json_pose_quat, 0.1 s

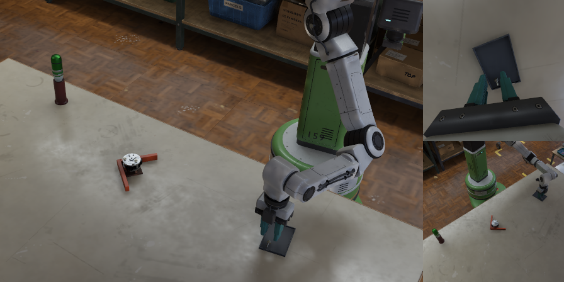R 766 12 36, 0 0 -100, 16 99 0, 30. Base. Camera 1990 243 1349, -73 -26 -63, -36 93 5
{"arm": {"position": [0.766, 0.012, 0.036], "rotation": [0.001, -0.080, -0.997, 0.002], "gripper": 0.030}, "base": [0.000, 0.000, 0.000]}

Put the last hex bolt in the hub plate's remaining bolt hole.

{"arm": {"position": [0.766, 0.015, 0.032], "rotation": [0.001, -0.063, -0.998, 0.002]}}
